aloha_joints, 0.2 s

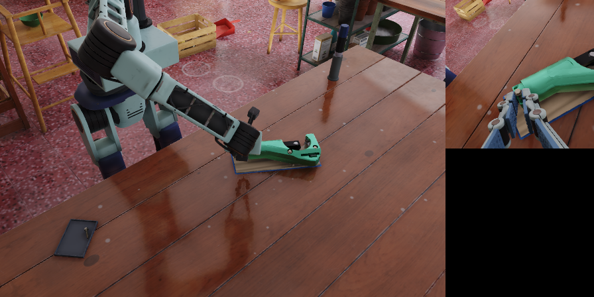R joints 33 80 51 89 -23 60 -115, 425 158 88, -47 52 -71, 74 67 0, 11. Torso joints 440. Base. Camera 1043 -471 880, -56 49 -68, 66 75 0
[0.583, 1.397, 0.895, 1.560, -0.405, 1.053, -2.016, 0.08, 0.440, 0.000, 0.000, 0.000]

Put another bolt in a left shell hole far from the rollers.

[0.589, 1.400, 0.895, 1.567, -0.410, 1.039, -2.025, 0.00, 0.440, 0.000, 0.000, 0.000]
